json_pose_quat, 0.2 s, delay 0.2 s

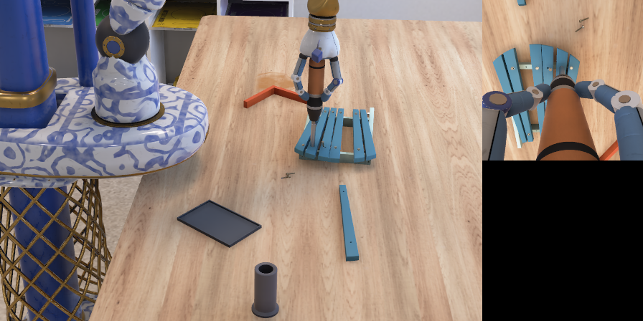R 469 90 168, -4 -7 -100, -81 58 -1, 29, tips 0 -23 146, 22 11 146, -15 12 144. Base. Camera 415 -1570 903, -6 87 -48, 100 7 0
{"arm": {"position": [0.469, 0.090, 0.168], "rotation": [0.032, 0.457, -0.889, 0.020], "gripper": 0.029, "thumb": [0.000, -0.023, 0.146], "index": [0.022, 0.011, 0.146], "middle": [-0.015, 0.012, 0.144]}, "base": [0.000, 0.000, 0.000]}

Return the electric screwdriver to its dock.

{"arm": {"position": [0.469, 0.089, 0.171], "rotation": [0.034, 0.456, -0.889, 0.020], "gripper": 0.013, "thumb": [0.000, 0.000, 0.134], "index": [-0.009, -0.005, 0.127], "middle": [0.007, -0.003, 0.129]}}
